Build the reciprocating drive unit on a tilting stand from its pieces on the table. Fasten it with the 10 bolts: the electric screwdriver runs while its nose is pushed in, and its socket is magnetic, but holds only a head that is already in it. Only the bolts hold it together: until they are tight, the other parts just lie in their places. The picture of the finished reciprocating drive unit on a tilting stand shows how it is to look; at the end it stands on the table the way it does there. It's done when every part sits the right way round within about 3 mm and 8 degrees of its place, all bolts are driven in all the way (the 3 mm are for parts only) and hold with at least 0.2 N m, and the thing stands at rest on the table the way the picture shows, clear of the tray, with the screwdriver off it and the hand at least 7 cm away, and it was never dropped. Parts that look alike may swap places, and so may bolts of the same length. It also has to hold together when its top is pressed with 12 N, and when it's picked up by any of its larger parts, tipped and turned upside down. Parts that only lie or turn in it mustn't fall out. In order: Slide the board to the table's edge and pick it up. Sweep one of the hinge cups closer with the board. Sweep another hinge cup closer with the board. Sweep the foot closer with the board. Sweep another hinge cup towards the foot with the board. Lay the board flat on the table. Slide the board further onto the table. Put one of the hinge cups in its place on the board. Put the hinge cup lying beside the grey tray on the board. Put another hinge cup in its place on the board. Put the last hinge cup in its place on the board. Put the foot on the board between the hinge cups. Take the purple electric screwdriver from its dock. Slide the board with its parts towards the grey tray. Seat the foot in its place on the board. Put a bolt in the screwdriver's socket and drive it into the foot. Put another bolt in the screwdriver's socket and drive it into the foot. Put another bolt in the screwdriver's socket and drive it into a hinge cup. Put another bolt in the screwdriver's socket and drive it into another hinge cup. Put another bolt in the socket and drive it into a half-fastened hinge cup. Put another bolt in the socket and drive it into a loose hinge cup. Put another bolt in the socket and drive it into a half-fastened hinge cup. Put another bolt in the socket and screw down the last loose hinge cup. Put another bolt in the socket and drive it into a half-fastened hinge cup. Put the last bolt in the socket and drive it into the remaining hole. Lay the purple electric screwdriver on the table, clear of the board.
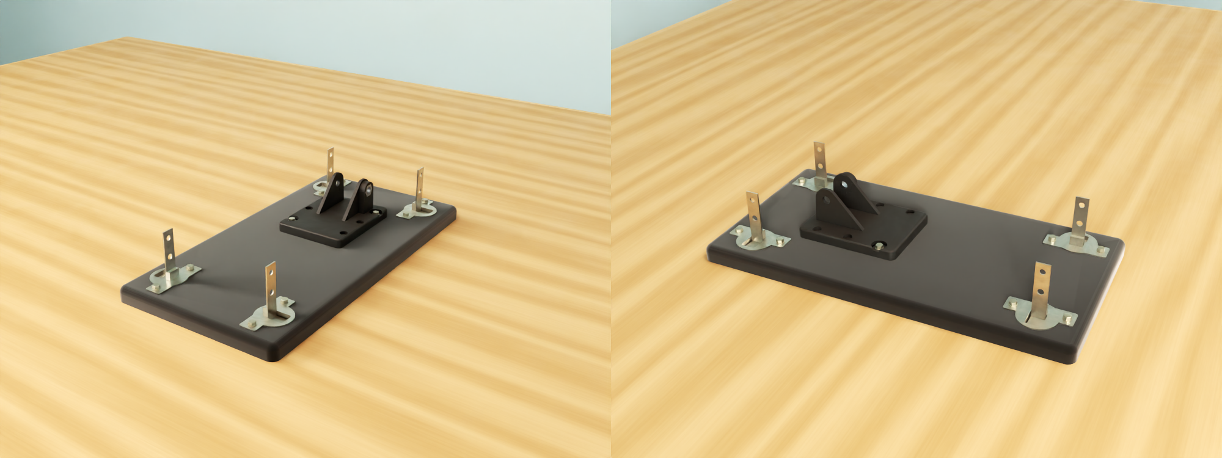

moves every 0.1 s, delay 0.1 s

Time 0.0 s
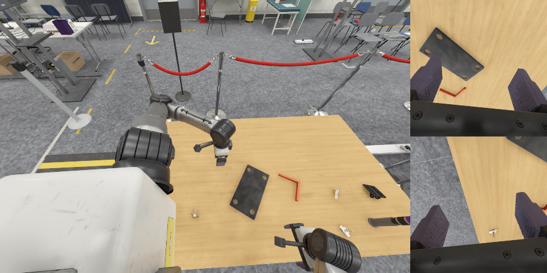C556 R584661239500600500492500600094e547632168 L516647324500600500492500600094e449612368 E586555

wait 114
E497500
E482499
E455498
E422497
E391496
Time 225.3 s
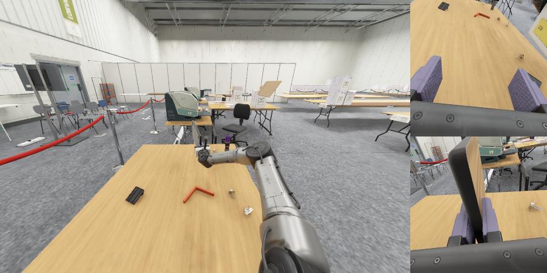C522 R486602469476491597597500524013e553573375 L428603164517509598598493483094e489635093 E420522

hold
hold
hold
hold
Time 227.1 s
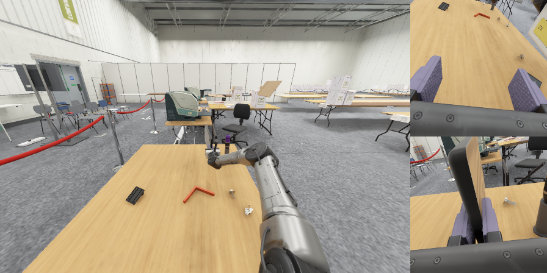C522 R508613479489494599599500511013e553574375 L429603164517509598598493483094e489635093 E420522

R524510510501504501500
R524510510501504500500
R525509511501504500500
R524509511501504500500
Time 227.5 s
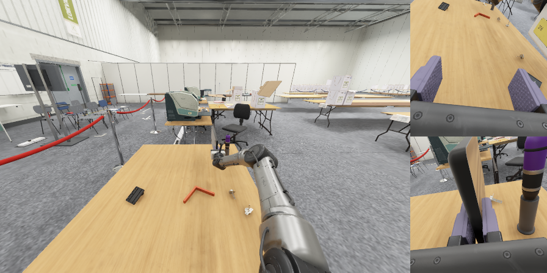C522 R519618484496496600600500504013e552577375 L429603164517509598598493483094e489635093 E420522

R522509511501504500500
R520510510501504500500
R515510509500504500500
R509511508500503500500
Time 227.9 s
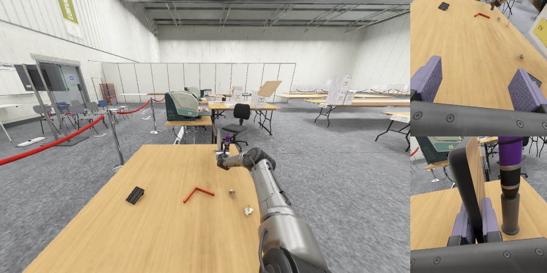C522 R528622488501497600600500499013e551580376 L429603164517509598598493483094e489635093 E420522

R505510507500502500500
R503509506499502500500
R502508505499502500500
R501508505500501500500
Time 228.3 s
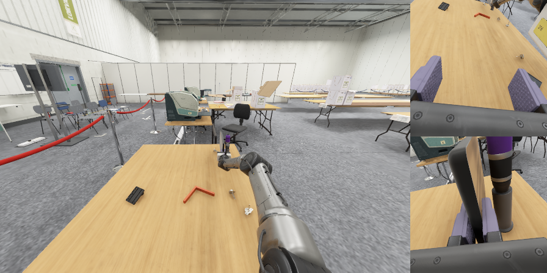C522 R531627491505501600600500495013e549586376 L429603164517509598598493483094e489635093 E420522

R500507504
R500506502501500500500
R500505502500501500500
R500504503
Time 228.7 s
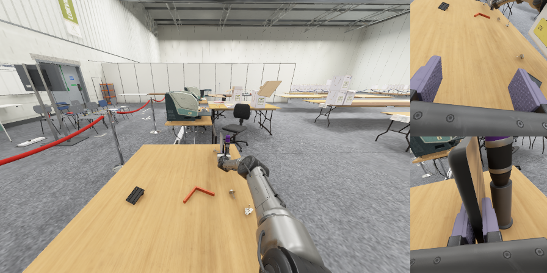C522 R531631492506504600600500494013e547591376 L428603164517509598598493483094e489635093 E420522

R499502502
R500501501
hold
hold
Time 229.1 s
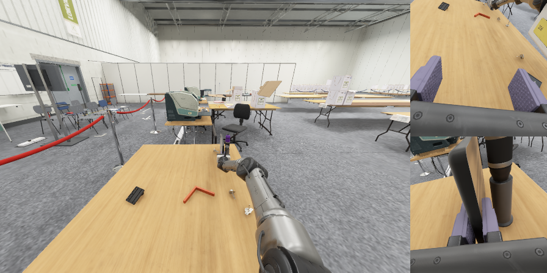C522 R531633492507505600600500493013e546592376 L429603164517509598598493483094e489635093 E420522

hold
hold
R499498500501500499500
hold
R500498501502500500500
